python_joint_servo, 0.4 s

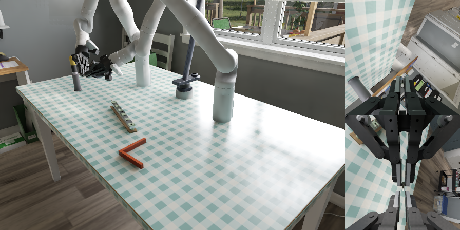R joints -1 30 38 129 -77 71 -142, 470 -287 939, 41 64 -65, 66 29 69, 8. L joints 61 44 -6 110 -38 -44 -108, 452 -238 938, 70 -58 -43, 66 27 70, 5. Camera 981 1032 1339, -59 -68 -44, -76 65 -1
right.servo_j([-0.009, 0.520, 0.662, 2.246, -1.352, 1.232, -2.475])
right.gripper.move(0.008)
left.servo_j([1.064, 0.763, -0.109, 1.922, -0.660, -0.772, -1.877])
left.gripper.move(0.005)

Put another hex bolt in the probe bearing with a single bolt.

right.servo_j([-0.088, 0.489, 0.720, 2.213, -1.189, 1.239, -2.390])
right.gripper.move(0.009)
left.servo_j([1.118, 0.635, -0.026, 2.010, -0.715, -0.614, -1.622])
left.gripper.move(0.000)
